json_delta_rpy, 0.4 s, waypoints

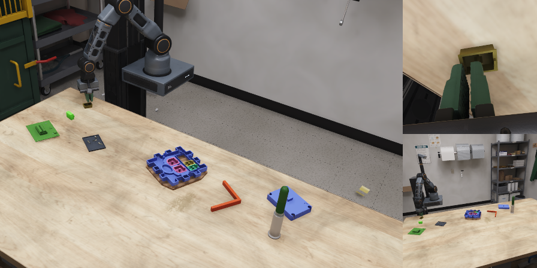R -94 -373 810, 1 1 -100, -51 -86 -1, 7. Base. Camera 1385 -1824 1964, -40 73 -55, 85 53 8

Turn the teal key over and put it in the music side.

{"arm": {"position": {"x": -14.9, "y": -24.4, "z": -12.5}, "rotation": {"roll": -0.1, "pitch": 0.1, "yaw": 0.0}, "grip": 0.09}, "base": {"forward": -0.1, "left": 0.0, "turn_left": 0.0}}
